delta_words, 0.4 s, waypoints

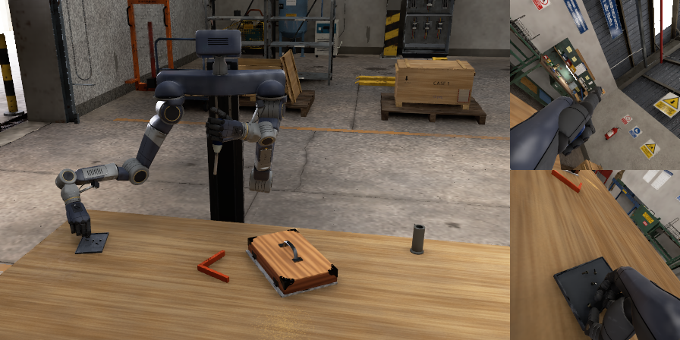R -655 939 1769, 3 100 -4, 55 -5 -83, 3, tips 17 34 106, 18 61 108, 6 43 74, -9 40 66, -22 39 60. L -183 467 1717, -96 -20 20, 17 16 97, 0, tips 64 -96 80, 22 -38 75, 5 -36 74, -11 -34 73, -29 -46 76. Base. Camera 946, 0 35 93, 100 1 0

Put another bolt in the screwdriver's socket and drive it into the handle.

R left 1 down 8 tipaway 0 open 1t500499501i500500500m500500500r500500500l500500500 L up 1 tipaway 0t500500500i500499495m500497493r500498493l500501498 B500500500
